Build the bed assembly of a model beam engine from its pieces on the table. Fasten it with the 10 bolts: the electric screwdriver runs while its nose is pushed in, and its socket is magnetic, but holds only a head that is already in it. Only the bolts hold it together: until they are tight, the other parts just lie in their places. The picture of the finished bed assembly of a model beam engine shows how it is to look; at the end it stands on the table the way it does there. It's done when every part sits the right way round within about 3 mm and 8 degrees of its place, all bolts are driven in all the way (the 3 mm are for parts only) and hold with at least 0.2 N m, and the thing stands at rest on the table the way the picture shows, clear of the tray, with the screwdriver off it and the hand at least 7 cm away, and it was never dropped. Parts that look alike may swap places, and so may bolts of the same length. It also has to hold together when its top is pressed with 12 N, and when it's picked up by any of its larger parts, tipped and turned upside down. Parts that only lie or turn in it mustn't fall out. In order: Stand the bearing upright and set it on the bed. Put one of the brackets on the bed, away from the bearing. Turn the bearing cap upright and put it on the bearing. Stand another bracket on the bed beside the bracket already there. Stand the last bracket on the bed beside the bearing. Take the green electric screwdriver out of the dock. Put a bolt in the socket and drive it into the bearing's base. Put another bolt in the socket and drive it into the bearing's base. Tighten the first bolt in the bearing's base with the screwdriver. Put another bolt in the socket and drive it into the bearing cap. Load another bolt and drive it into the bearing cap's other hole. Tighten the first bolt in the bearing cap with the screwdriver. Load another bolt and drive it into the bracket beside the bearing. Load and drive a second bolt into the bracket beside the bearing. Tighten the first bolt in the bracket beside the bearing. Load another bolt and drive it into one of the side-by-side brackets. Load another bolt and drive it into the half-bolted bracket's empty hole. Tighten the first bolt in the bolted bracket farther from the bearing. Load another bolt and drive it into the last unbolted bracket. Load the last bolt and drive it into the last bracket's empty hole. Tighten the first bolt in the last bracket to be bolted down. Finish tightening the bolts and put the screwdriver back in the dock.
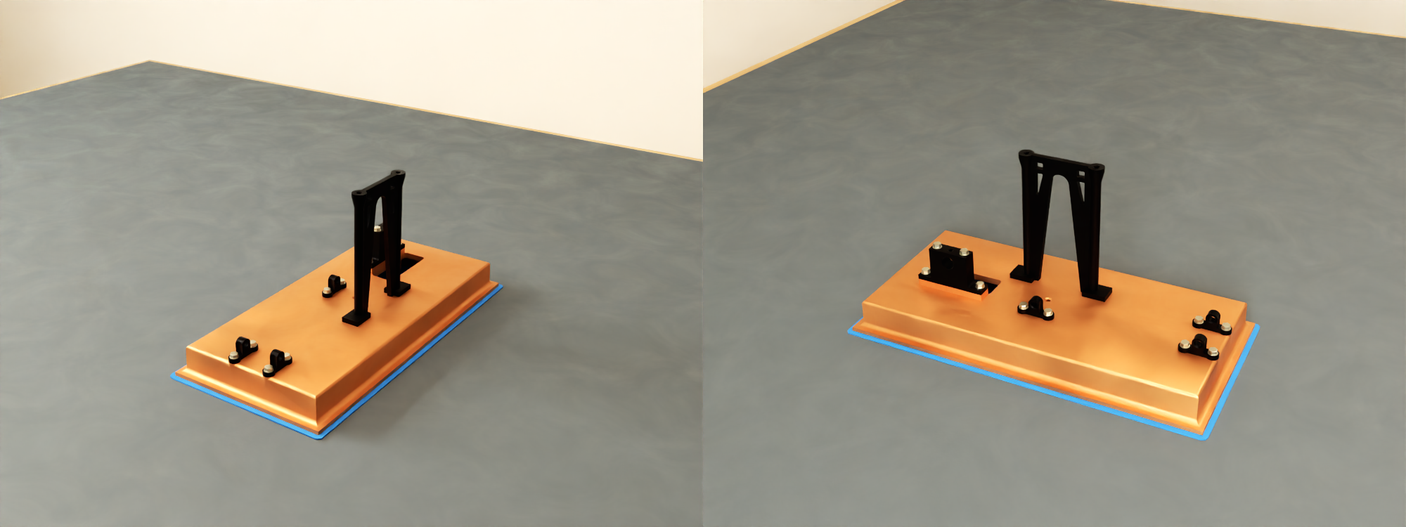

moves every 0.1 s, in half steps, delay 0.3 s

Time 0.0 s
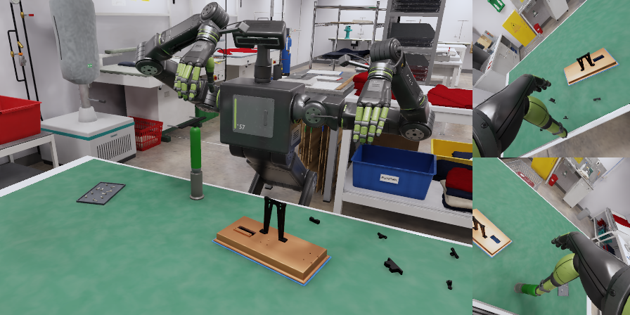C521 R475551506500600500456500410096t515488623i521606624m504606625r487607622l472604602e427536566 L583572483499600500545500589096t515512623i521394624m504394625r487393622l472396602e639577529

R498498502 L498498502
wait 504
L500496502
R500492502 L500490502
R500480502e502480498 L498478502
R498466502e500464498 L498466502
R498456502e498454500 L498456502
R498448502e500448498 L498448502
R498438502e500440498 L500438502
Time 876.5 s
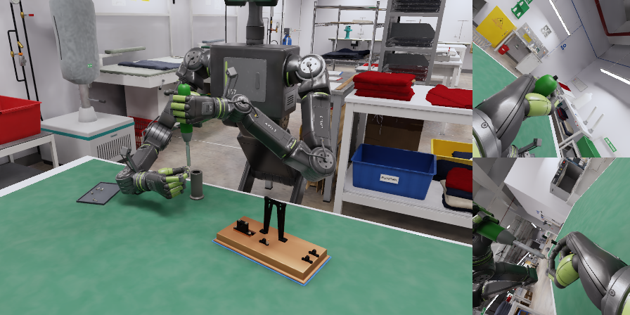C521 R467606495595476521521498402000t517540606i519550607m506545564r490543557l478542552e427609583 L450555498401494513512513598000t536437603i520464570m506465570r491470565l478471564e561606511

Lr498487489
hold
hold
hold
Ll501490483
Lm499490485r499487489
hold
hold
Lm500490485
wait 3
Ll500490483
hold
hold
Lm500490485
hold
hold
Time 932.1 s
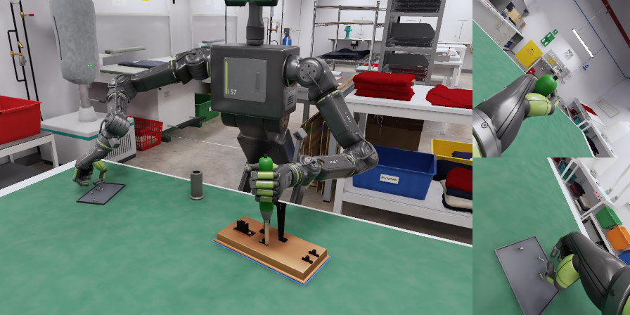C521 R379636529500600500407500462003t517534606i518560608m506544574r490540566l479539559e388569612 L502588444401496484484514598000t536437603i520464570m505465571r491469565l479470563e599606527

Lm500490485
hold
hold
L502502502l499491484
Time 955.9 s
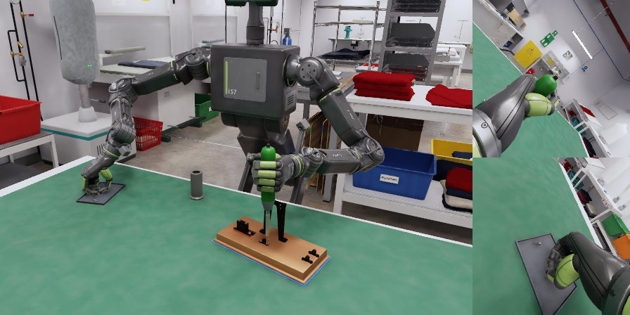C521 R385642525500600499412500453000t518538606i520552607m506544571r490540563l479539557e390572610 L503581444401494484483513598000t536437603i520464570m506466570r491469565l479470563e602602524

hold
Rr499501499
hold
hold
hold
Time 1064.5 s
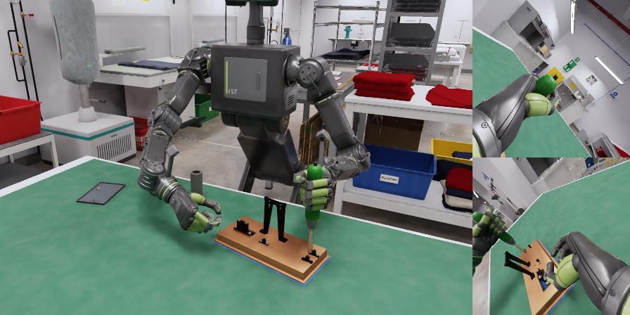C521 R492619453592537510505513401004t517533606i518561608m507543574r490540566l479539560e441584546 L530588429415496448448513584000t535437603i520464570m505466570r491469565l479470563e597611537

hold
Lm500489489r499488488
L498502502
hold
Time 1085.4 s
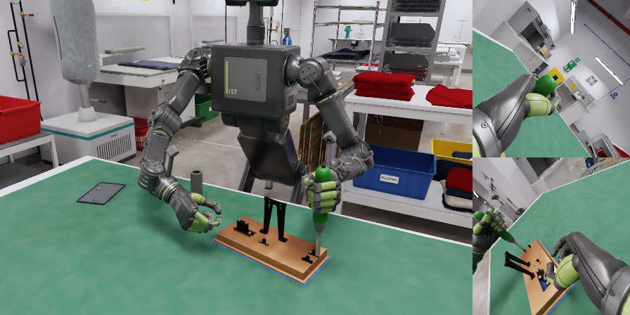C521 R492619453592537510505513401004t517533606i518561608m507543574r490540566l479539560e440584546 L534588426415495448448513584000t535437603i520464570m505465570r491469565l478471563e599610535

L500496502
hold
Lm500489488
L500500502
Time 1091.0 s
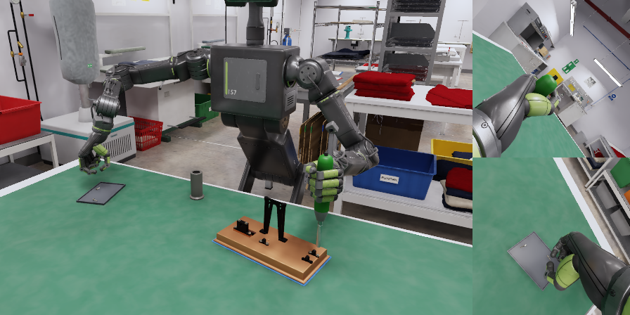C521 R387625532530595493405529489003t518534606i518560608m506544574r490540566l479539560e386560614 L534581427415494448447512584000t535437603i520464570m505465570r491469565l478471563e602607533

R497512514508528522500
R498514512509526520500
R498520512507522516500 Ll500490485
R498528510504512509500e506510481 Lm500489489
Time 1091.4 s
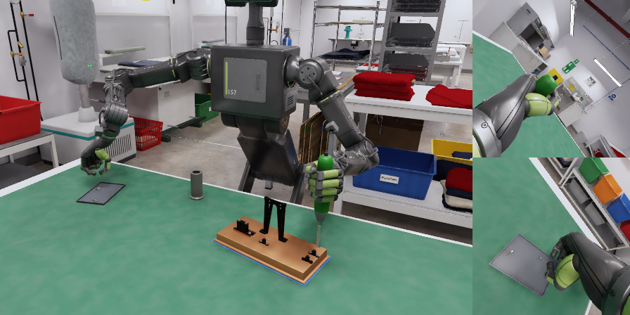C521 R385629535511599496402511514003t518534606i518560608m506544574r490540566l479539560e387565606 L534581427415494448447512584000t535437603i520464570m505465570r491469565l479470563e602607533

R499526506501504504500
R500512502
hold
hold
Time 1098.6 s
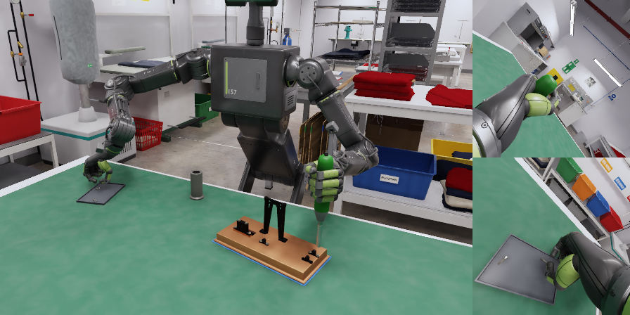C521 R383638535500600500403500525003t518534606i518560608m506544574r490540566l479539560e389569600 L534581427415494448447512584000t535437603i520464570m506465570r491469565l479470563e602607533

R500506500
hold
hold
Rt500505500i501495500
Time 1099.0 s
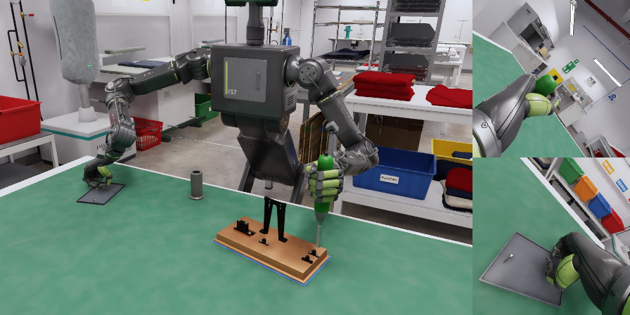C521 R383641534500600500403500524003t518534606i518560608m506544574r490540566l479539560e390570599 L534581427415494448447512584000t535437603i520464570m506465570r491469565l479470563e602607533

hold
Ri501495500
Ri501495500
Ri500496500
Rt500502500
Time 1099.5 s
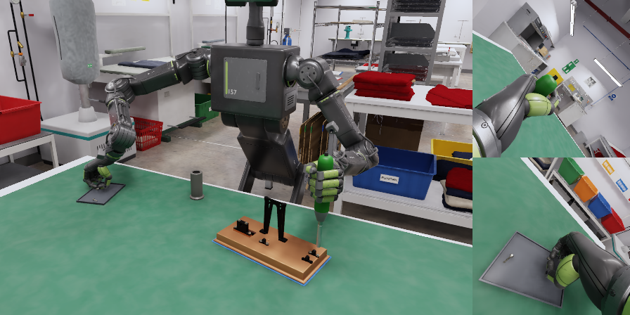C521 R383641534500600500403500524000t518538606i519555608m506544574r490540566l479539560e390570599 L534581427415494448447512584000t535437603i520464570m506465570r491469565l479470563e602607533

Rt500504500
Rt500500499i500499499
R502498502t500501498i501497498m500500499r500500498l500500499
Rm500500497r500500497l500500498
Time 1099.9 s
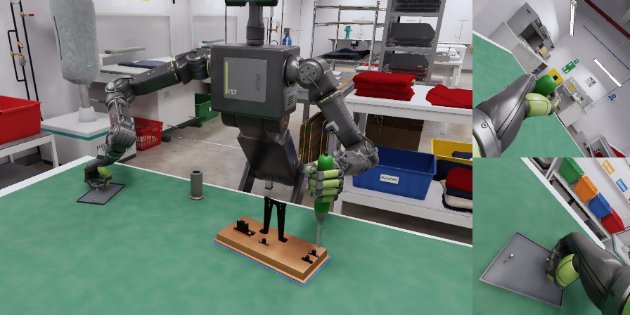C521 R383641534500600500403500524000t518539607i519553609m506544574r490540566l479539560e390570599 L534581427415494448447512584000t535437603i520464570m506465570r491469565l479470563e602607533

R504498501t500502499l501500497
R508498499m500500497r500500497
R513500498i500498499r500501498l500501498
R512500500
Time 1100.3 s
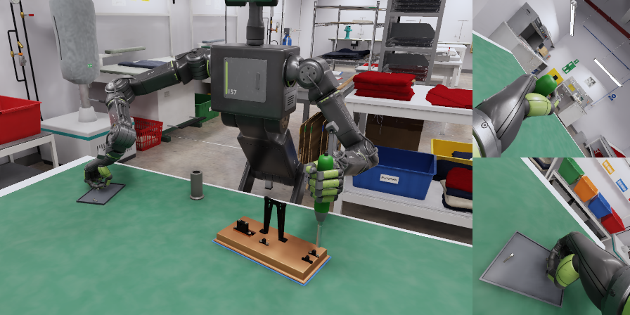C521 R384641534500600500403500524000t518539606i520551608m506544572r490540564l479539558e390571599 L534581427415494448447512584000t535437603i520464570m506465570r491469565l479470563e602607533

R510498500 Lm500489488
R506498499m500500499
R504500501
Ll499491485
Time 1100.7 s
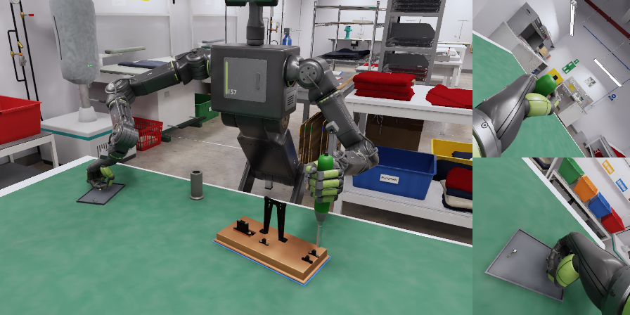C521 R386641534500600500403500524000t518539606i520551608m506544570r490541562l478540556e390571598 L534581427415494448447512584000t535437603i520464570m506466570r491469565l479470563e602607533

Rt500501500i500500499m500500501r500500501l501500501
Rt500500501i500501500m500500502r500500502l500500502
Rt500492502i499509500 Ll500490485
Rt500494501i499508500m500500502r500500502l500500502
Rt500496500m500500502r500500502 Lm500488489
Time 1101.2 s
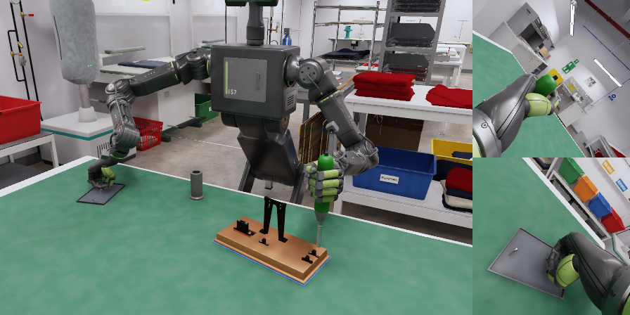C521 R387641534500600500403500524000t518539606i519552608m506544570r490541562l479540556e390571598 L534581427415494448447512584000t535437603i520464570m506466569r491469565l478471563e602607533

Rm500500502
R502494500m500500502r500499501l500499501 Ll501490485
R502488500r500499501
R502480502
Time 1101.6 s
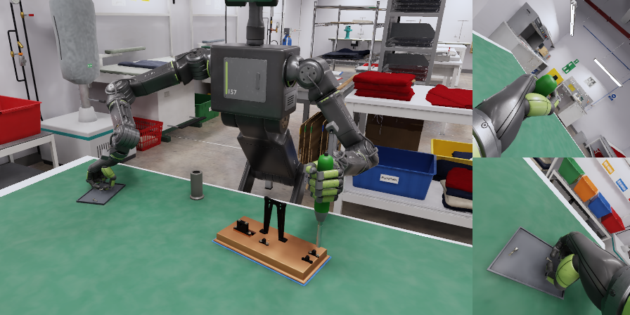C521 R387641534500600500403500524003t517534607i519560608m506544572r490541565l479540559e390571598 L534581427415494448447512584000t535437603i520464570m506466570r491469565l478471563e602607533

R501474508
R502474513
R501482514
R502488513
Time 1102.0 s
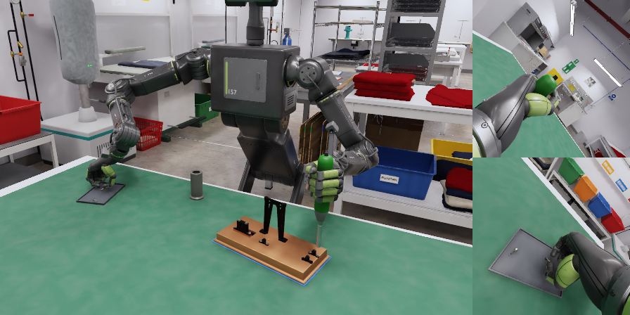C521 R387638534500600500403500524003t517534607i518560608m506544574r490540566l478539560e390570599 L534581427415494448447512584000t535437603i520464570m506466570r491469565l479470563e602607533

R501494508 Lm499489489
hold
Lr498487489
hold
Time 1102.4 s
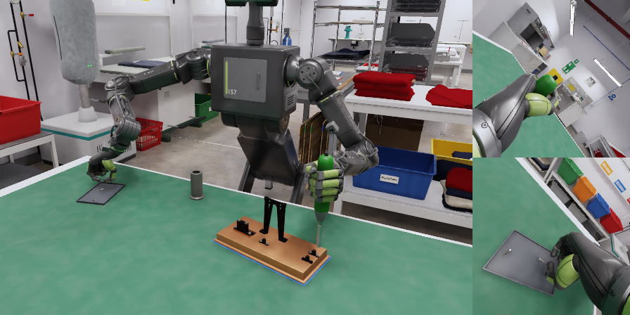C521 R387635536500600500403500524003t517534607i518560608m506544574r490540566l478539560e389569601 L534581427415494448447512584000t535437603i520464570m506466570r491469565l479470563e602607533

hold
hold
hold
hold
Lr499488488
hold
Lm500488489
Ll500490485
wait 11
R500500500 Lm500489489
R499504494
R500512490498500500500
R498518487
R498518489
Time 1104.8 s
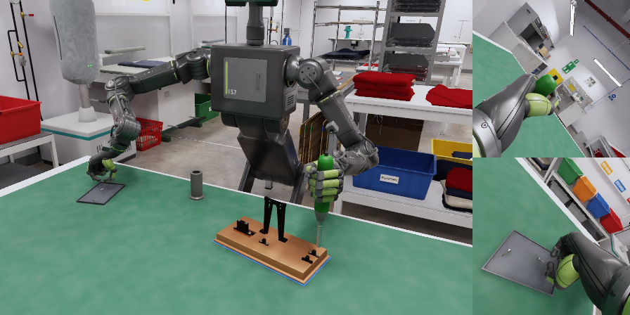C521 R387635536500600500403500524003t517534607i518560608m506544574r490540566l478539560e389569601 L534581427415494448447512584000t535437603i520464570m505465570r491469565l479470563e602607533

R501516496
R500512500
hold
hold
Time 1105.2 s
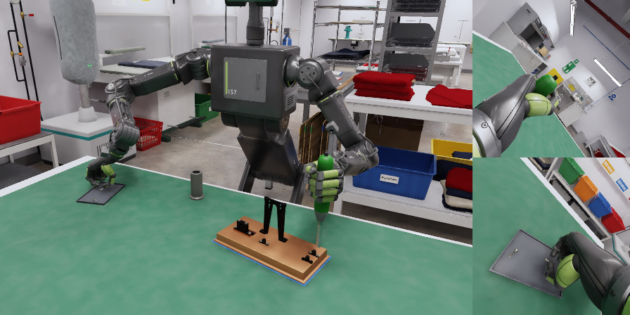C521 R387640533500600500403500524003t517534607i518560608m506544574r490540566l478539560e390571598 L534581427415494448447512584000t535437603i520464570m505465570r491469565l479470563e602607533

R502498502
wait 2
R500500502
R500502502
R502504502
R502504502t500504500i500495500
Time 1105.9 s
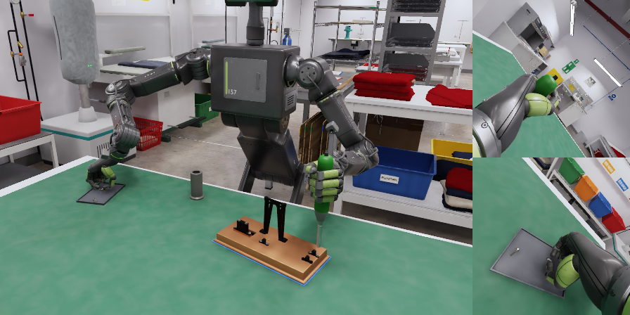C521 R387641533500600499403500524003t517534607i518560608m506544574r490540566l478539560e391572598 L534581427415494448447512584000t535437603i520464570m505465570r491469565l479470563e602607533

hold
Rt500504500
R500502502i501495500
hold
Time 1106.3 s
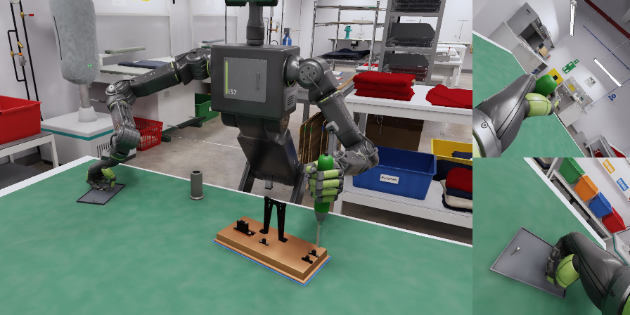C521 R387642533500600499403500524000t517537607i518557608m506544574r490540566l478539560e391572598 L535581427415494448447512584000t535437603i520464570m505465570r491469565l479470563e602607533

Rt500501500i500496501
R502504502t500500499i500499500
Rt500501498i500498499m500500497r500500497l501501498
R502504502
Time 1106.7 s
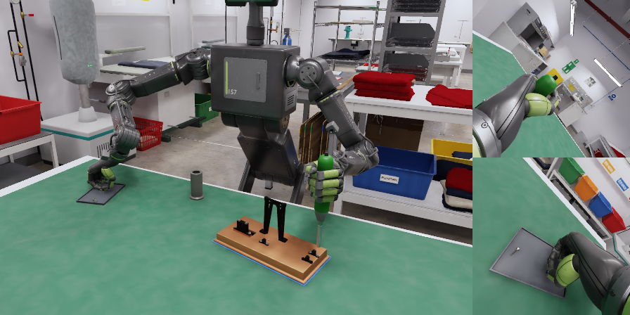C521 R387642533500600499403500524000t518539607i519553607m506544574r490540566l478539560e391572598 L535581427415494448447512584000t535437603i520464570m505465570r491469565l479470563e602607533

Rt500503499i500497499m500500497r500500497l501500497
Ri500498500m500500497r500500497l500500498
Rm500500497r500500497l500500498
Rm500500497l500500498
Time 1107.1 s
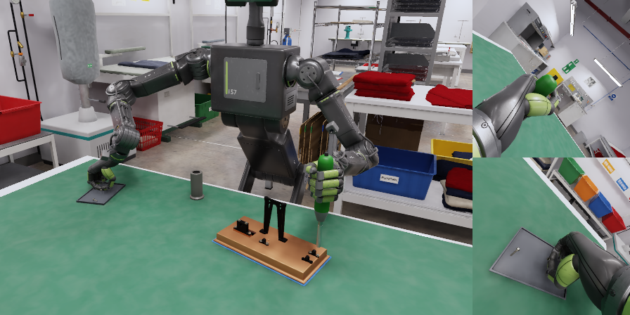C521 R387642533500600499403500524000t517538605i519552607m506544571r490540563l479540557e391572598 L534581427415494448447512584000t535437603i520464570m505465570r491469565l479470563e602607533

Rm500500497r500501498l500501498
hold
Rl500501499e526566523
Rr500501499
Ri501497499 Ll499491485
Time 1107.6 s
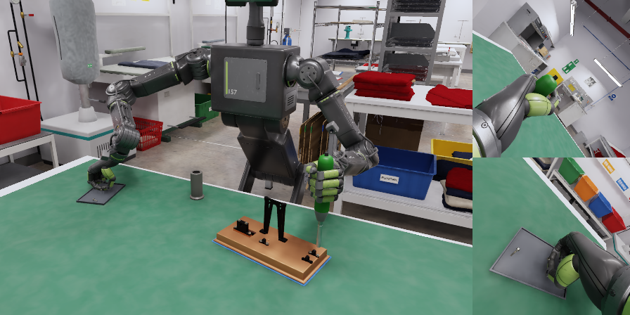C521 R387642533500600499403500524000t517539606i519552607m506544567r490540560l479540555e391572598 L535581427415494448447512584000t535437603i520464570m505465570r491469565l479470563e602607533

hold
hold
Ll500490485
hold
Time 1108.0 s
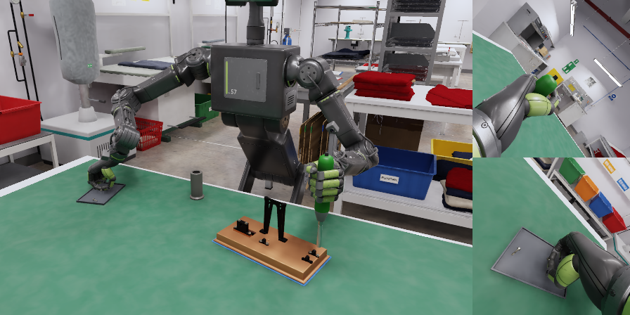C521 R387642533500600499403500524000t517539606i519552607m506544566r490541559l479541554e394580601 L535581427415494448447512584000t535437603i520464570m505466570r491469565l478471563e602607533

hold
hold
Ll501490485
hold
hold
hold
Rt501502500
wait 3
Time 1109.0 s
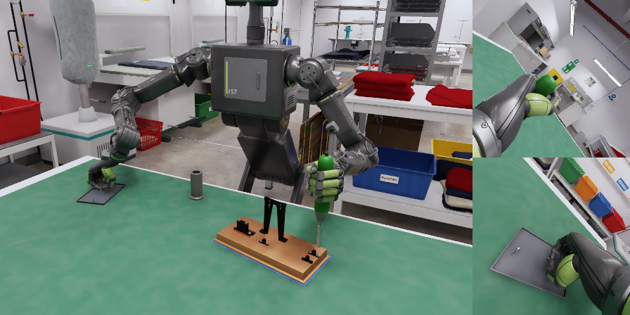C521 R387642533500600499403500524000t517539606i520552607m506544566r490541559l479541554e394580601 L535581427415494448447512584000t535437603i520464570m505465570r491469565l479470563e602607533

hold
hold
hold
hold
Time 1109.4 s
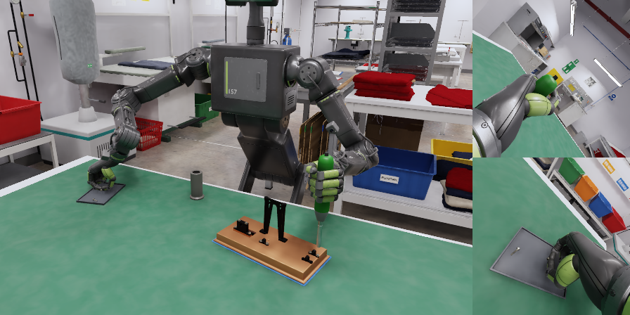C521 R387642533500600499403500524000t518539606i520552607m506544566r490541559l479541554e394580601 L535581427415494448447512584000t535437603i520464570m505465570r491469565l479470563e602607533

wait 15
R502498502t501501500i500498499 L497490504l500490485
R504482501498498498500m500500501 L492474509500502498500e523478488
R508464499495494495500t500501500i500499499r500500501l500500501 L487454514
R519458497488488488500i500499499m500500502 L483430517500504498500
R527464495483482481500m500500502r500500502 L478414520500504498500e537446454
R530468491480478478500i500499500m500500502l501499501 L474406520500504498500
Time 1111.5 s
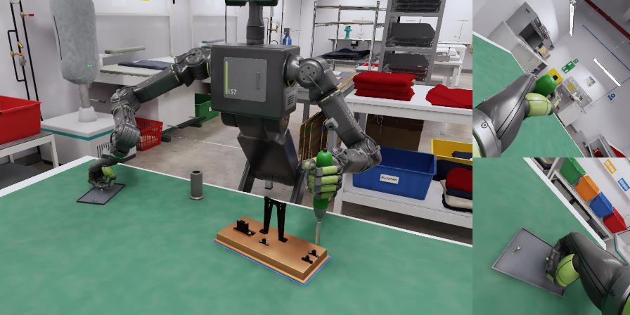C521 R388638532502600498402502522000t518539607i520551607m506544567r490541559l479541554e393579602 L533576428414494449448512585000t535437603i520464570m505465570r491469565l479470563e605604531

R530472491479478480500m500500502r500500502l501499501 L472408519500506498500
R530476489479480480500l500499501 L472406521500506498500e519438451
R532480490480480478500l500500501 L471412527500506498500
R533478488480480478500t500501499m500500501 L459422535500508498500
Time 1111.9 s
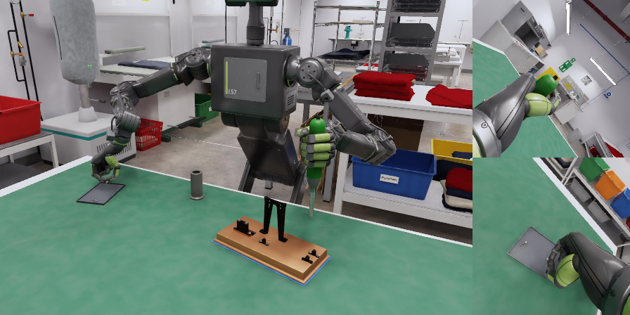C521 R395631530518597485402519505000t518538607i520551607m506544569r490541561l479540555e391575610 L527557432413494452451512586000t535437603i520464570m505465570r491469565l479470563e610593521

R533476488480480478500r500499501 L447438543500510498500e484470456
R533476488480480478500 L435456553500510498500
R535476488480480478500 L428476558500512500500e459506468
R535478486480480478500 L426490562500514500500
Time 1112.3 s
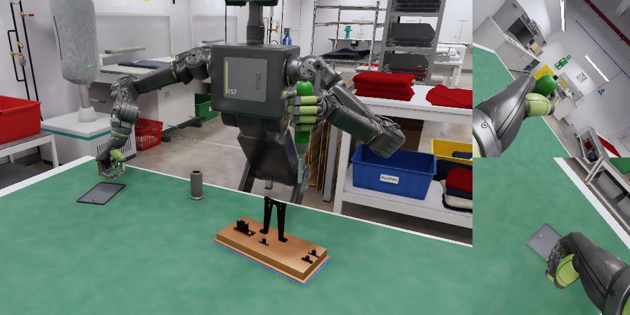C521 R403626526536590475407534486000t518538607i520551607m506544570r490541562l479540556e389571617 L518541439410494457457512589000t535437603i520464570m505465570r491469565l479470563e609584511

R535482486478480478500l500500501 L426496562500514498500
R537484488478480478500 L426496560498514498500e441518477
R537482488480482478500m500500501 L424494559498514498500
R537482484477482480500 L424494559500512498500e431514477
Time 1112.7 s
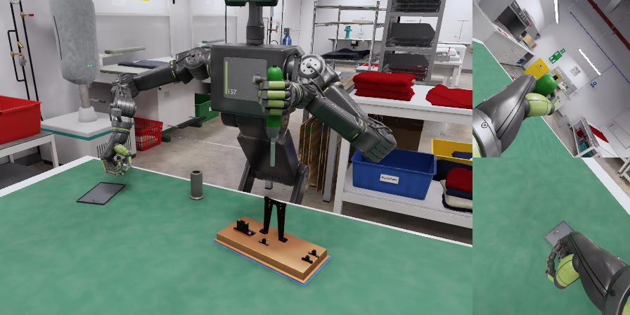C521 R411622522555578468417544466000t518538607i519551608m506544570r490540563l479540557e389569622 L502538453406494466465512593000t535437603i520464570m505466570r491469565l479470563e598588506

R540484483478482478500 L426494560500512498500
R540484483478482478500 L426494562500514498500
R542486481478482478500 L426494562500514500500e423510486
R542486481477482480500 L426496560500514500500
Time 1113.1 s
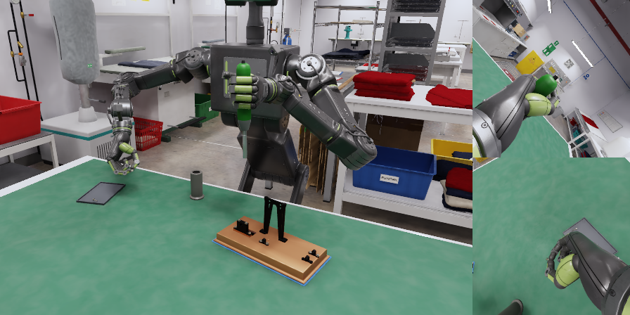C521 R419618519569564466429549449000t518539607i519551608m506544571r490540563l479540557e389569624 L487538464404494473473513595000t535437603i520464570m505466570r491469565l479470563e587591502

R542486481477484480500 L424500559500514498500
R542488479478484478500 L426500560500512498500e423504498
R545488478478482478500 L429502556500512498500
R545488478477482480500 L434504551500512498500
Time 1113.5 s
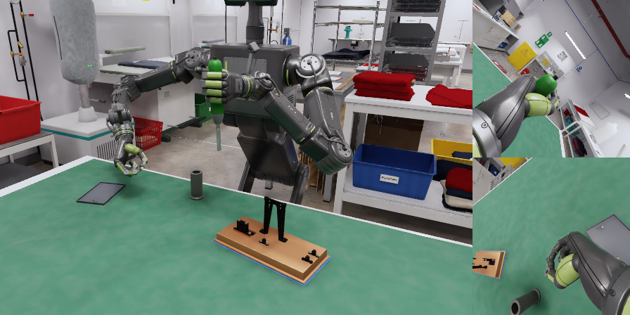C521 R429615515583546467445549432000t518539607i519551608m506544571r490540563l479540557e390572623 L470537478402494484483513598000t535437603i520464570m505466570r491469565l479470563e570595500

R544490480477484480500e520546479 L443506544500510498500e448502509
R546492480475484479500 L459504533500508500500
R549494476475484479500 L476502520500506500500
R551494477475484479500 L492500511
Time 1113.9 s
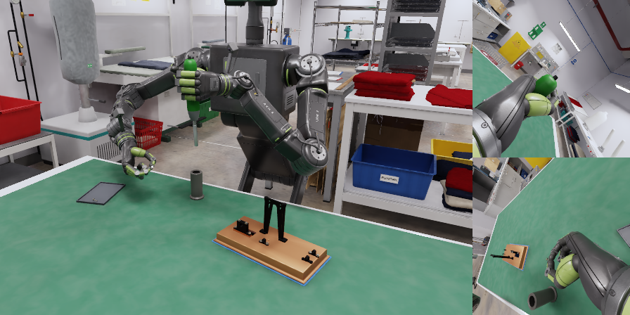C521 R439612509593523473465543417000t518539606i519551608m506544571r490540563l479540557e395582618 L452539492400494493493513599000t535437603i520464570m505465570r491469565l479470563e551597503

R549492476475484481500
R547494474475484481500
R549494474475486481500
R551492475475486481500
